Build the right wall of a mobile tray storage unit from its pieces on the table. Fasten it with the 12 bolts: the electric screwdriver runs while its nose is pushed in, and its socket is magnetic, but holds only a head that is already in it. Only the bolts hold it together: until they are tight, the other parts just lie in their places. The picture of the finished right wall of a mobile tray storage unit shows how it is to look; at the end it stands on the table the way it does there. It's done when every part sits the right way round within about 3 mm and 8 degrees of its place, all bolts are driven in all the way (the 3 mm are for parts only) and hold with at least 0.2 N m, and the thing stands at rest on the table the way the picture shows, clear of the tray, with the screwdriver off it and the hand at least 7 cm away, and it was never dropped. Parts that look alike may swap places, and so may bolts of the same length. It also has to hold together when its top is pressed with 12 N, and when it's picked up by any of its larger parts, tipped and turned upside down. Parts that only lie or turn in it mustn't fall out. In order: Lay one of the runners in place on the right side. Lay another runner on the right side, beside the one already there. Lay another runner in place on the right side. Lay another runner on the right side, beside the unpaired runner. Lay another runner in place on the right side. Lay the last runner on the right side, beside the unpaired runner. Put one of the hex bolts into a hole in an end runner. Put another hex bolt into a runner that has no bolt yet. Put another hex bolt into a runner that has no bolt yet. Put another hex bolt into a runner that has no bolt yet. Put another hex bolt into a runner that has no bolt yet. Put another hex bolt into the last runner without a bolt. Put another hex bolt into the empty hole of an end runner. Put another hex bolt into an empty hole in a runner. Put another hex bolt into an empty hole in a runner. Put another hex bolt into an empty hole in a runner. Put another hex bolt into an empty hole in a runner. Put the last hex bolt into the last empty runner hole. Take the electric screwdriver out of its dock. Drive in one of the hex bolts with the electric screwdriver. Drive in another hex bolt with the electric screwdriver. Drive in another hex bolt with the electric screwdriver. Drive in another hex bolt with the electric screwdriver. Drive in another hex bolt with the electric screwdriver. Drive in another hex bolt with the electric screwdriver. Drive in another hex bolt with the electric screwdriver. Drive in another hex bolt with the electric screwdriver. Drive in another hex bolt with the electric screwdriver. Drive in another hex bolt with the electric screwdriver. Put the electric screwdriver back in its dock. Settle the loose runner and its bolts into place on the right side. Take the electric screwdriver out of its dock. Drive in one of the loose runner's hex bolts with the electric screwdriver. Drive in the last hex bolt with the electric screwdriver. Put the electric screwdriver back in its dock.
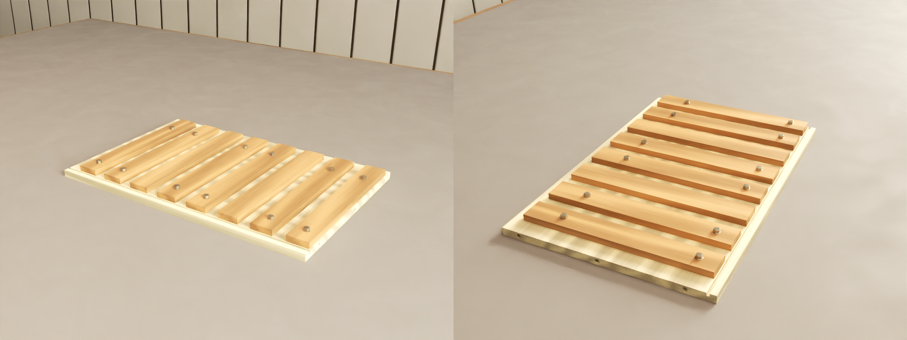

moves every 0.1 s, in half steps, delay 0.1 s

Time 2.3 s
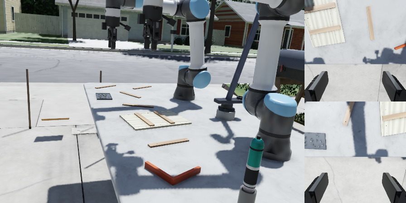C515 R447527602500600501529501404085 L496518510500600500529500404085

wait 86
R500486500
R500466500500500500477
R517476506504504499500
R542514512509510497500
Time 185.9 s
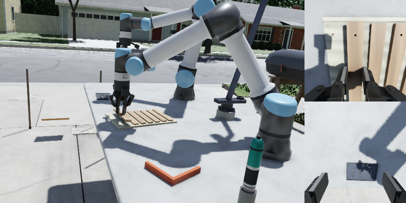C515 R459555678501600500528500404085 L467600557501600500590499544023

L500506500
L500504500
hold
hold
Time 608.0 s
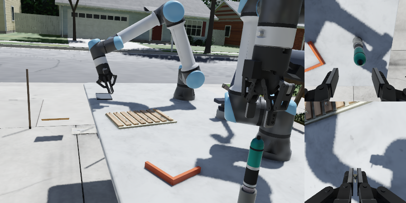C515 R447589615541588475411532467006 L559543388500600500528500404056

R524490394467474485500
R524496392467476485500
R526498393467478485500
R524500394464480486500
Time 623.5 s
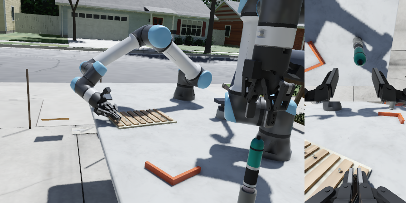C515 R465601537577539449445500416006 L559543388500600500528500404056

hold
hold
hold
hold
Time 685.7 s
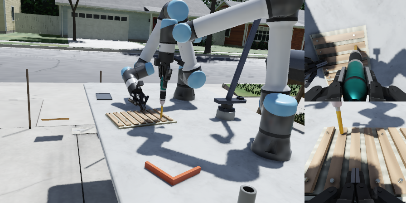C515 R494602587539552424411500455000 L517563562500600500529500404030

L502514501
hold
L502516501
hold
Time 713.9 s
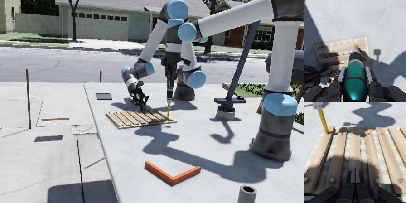C515 R494602587539552424411500455000 L525563566501600500529500404030

hold
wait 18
L500512500
L500508500
L500504500
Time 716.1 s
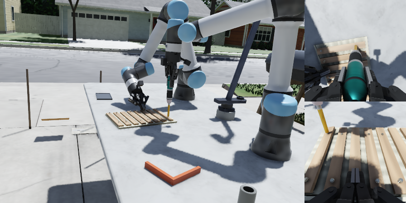C515 R494602587539552424411500455000 L525563566501600500529500404030

L500500500
L501500498
L501500498
L500500500
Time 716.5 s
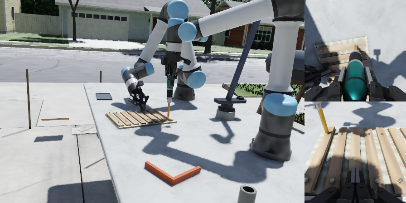C515 R494602587539552424411500455000 L525562566501600500529500404030

L500500500
L500498500
hold
L500496500
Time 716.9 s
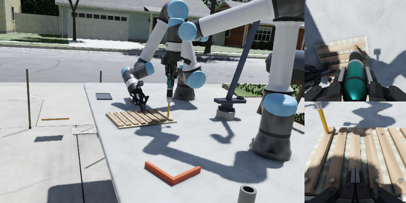C515 R494602587539552424411500455000 L525562566500600500529500404030

hold
hold
hold
hold
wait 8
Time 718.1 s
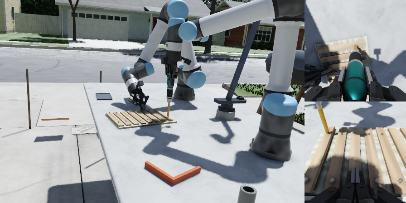C515 R494602587539552424411500455000 L526561566500600500529500404030

hold
hold
hold
hold
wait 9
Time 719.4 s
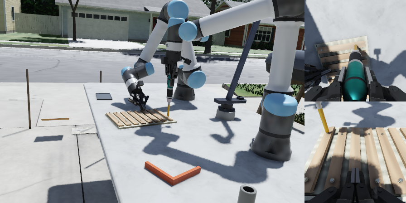C515 R494602587539552424411500455000 L526561566500600500529500404030

hold
hold
hold
hold
hold
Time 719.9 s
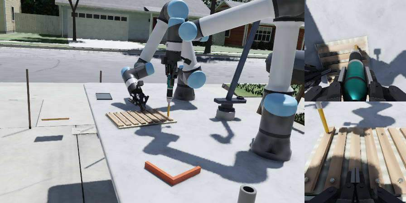C515 R494602587539552424411500455000 L526561566500600500529500404030

hold
hold
hold
hold
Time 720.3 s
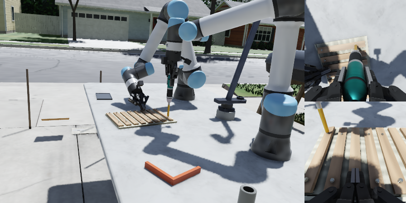C515 R494602587539552424411500455000 L526561566500600500529500404030

hold
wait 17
L500496500
L500494500
L500494500
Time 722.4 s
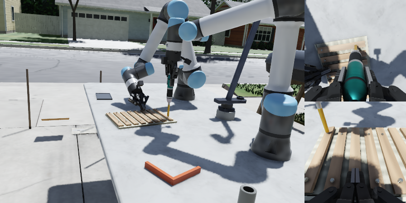C515 R494602587539552424411500455000 L526561566500600500529500404030

L500494500
L500492500
L500492500
L500490500
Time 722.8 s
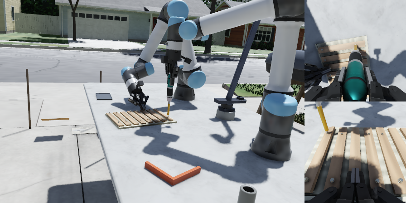C515 R494602587539552424411500455000 L526560566500600500529500404030

L500488500
R502510501 L500484500
L500484500
L500486500
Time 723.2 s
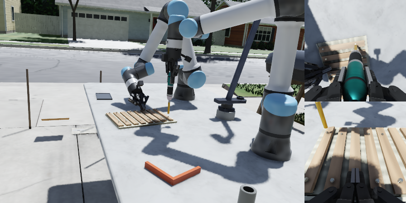C515 R494602587539552424411500455000 L526558566500600500529500404030

R502512501 L500492500
L500494500
hold
hold
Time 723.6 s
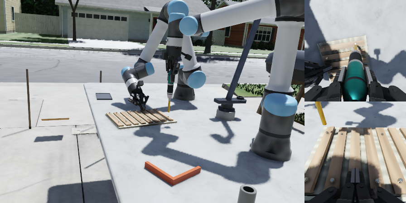C515 R494602587539552424411500455000 L526556566500600500529500404030

hold
hold
hold
hold
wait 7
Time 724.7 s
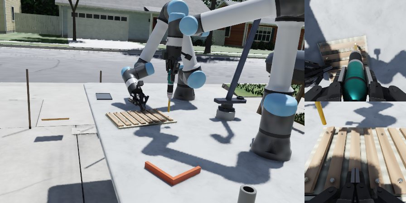C515 R494602587539552424411500455000 L526556566500600500529500404030

hold
hold
hold
hold
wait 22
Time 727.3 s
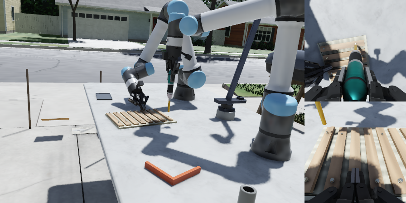C515 R494602587538552424411500455000 L526556566500600500529500404030

hold
hold
hold
hold
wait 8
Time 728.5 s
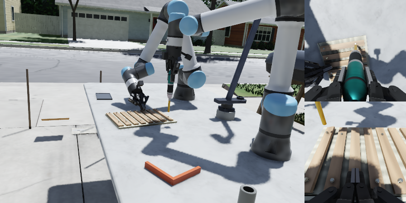C515 R494602587538552424411500455000 L526556566500600500529500404030

hold
hold
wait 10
L499498502
L494500517
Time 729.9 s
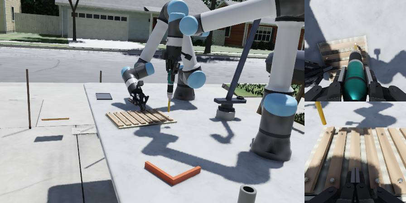C515 R494602587538552424411500455000 L526556566500600500529500404030

L490500532
L487502546499500502500
L486502556
L483500560
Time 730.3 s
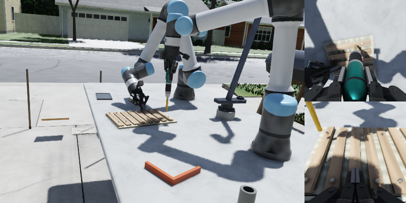C515 R494602587538552424411500455000 L523556574499600500529500404030

L483500560
L485500560
L485502558502500501500
L488506551
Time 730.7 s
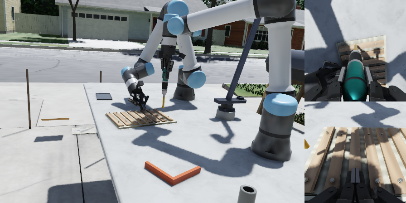C515 R494602587538552424411500455000 L520556587499600500529500404030

L490512537
L495516522
L498518508
L499514502
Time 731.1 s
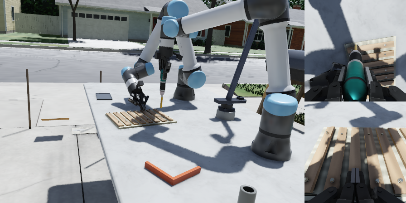C515 R494602587538552424411500455000 L518559594499600500529500404030

L500512500
L500506500
L500504500
hold
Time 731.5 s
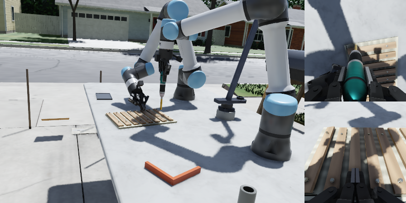C515 R494602587538552424411500455000 L518562594499600500529501404030

hold
hold
hold
hold
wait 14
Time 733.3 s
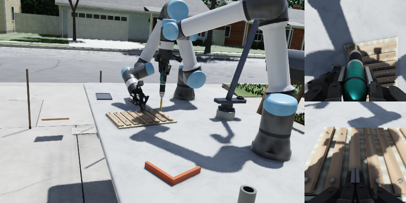C515 R494602587538552424411500455000 L518562594499600500529501404030

hold
hold
hold
hold
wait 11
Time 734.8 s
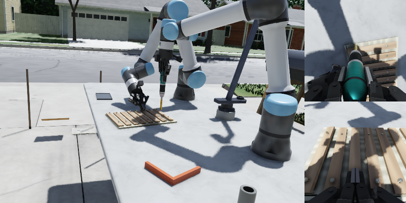C515 R494602587538552424411500455000 L518562594499600500529501404030

hold
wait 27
L500500500
L500504500
L500506500
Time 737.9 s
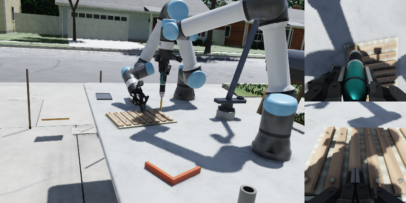C515 R494602587538552424411500455000 L518562594499600500529501404030

L500506500
L498504499
L498504499
L498502499
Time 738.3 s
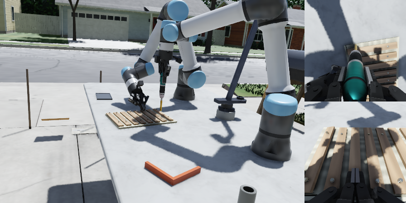C515 R494602587538552424411500455000 L518564594499600500529501404030

L498500499
hold
L498498499
L499498497
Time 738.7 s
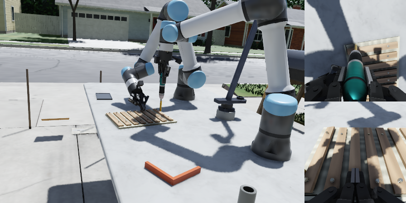C515 R494602587538552424411500455000 L518564594499600500529501404030

L497498497
hold
L498498499
L498498499
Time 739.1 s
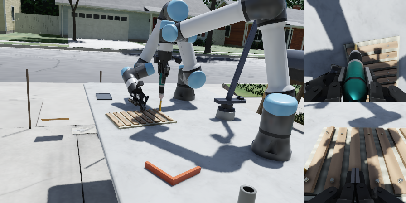C515 R494602587538552424411500455000 L517564594499600500529501404030

hold
hold
hold
hold
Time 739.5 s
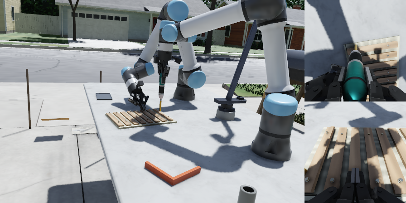C515 R494602587538552424411500455000 L517564594499600500529501404030

hold
hold
hold
hold
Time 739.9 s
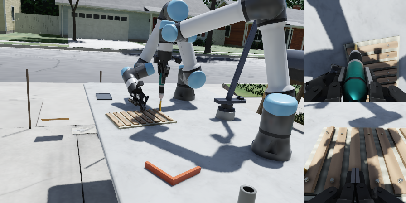C515 R494602587538552424411500455000 L517564594499600500529501404030

hold
hold
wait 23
L500500500499500502500
hold
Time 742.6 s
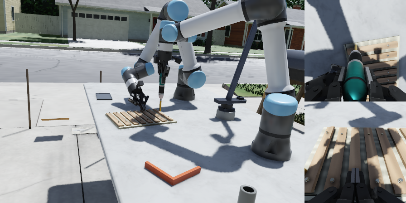C515 R494602587538552424411500455000 L517564594499600500529501404030

hold
hold
hold
hold
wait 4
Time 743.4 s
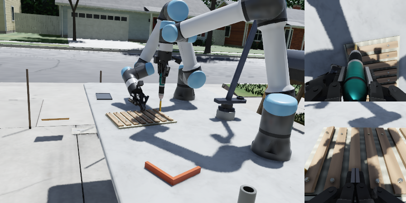C515 R494602587538552424411500455000 L517564594499600500529501404030

hold
hold
hold
hold
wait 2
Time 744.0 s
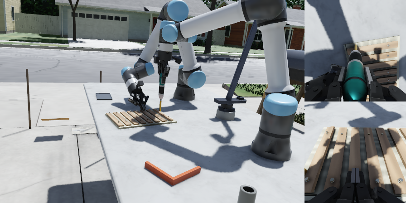C515 R494602587538552424411500455000 L517564594499600500529501404030

hold
hold
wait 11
L501488496
L504474493
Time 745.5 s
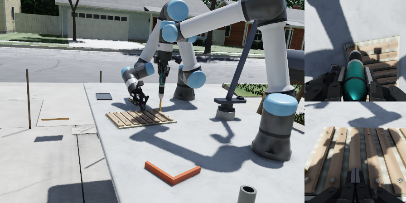C515 R494602587538552424411500455000 L517564594499600500529501404030

L502472480
L499486464
L497496457
L497496457
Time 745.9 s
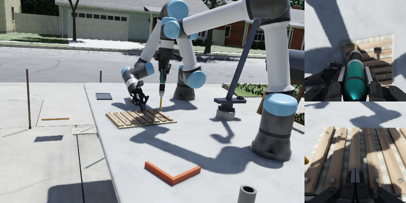C515 R494602587538552424411500455000 L517560589498600500529501404030

L498498466
L498498474
L499502483
L499502491
